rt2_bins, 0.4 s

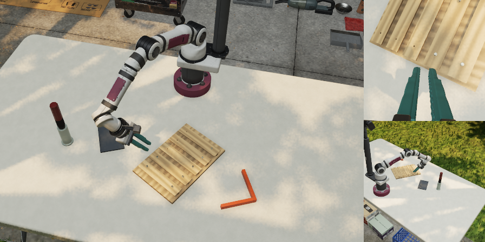R 431 -86 71, -24 50 -83, 93 -12 -34, 14. Camera 1216 227 1241, -62 -14 -77, -23 97 1

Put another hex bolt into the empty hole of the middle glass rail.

0 122 114 129 79 151 144 210
